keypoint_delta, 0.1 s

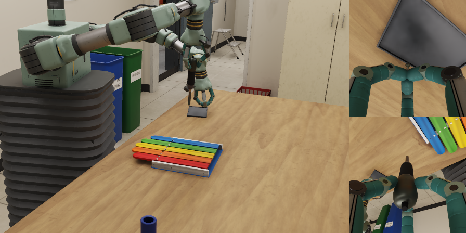R 73 333 1529, -3 97 23, -100 -2 -4, 28, tips 0 -25 144, 18 10 143, -18 10 143. L 168 622 1894, 18 98 0, -83 16 53, 0, tips 0 7 133, 7 -4 133, -6 -4 132. Base. Camera 1421, 1 34 94, 100 -2 0

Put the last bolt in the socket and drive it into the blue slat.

R499498497486500502516501503t499516492i488494494m517486489 L495489494508499499498500487t500496497i494504496m505503496 B500500500
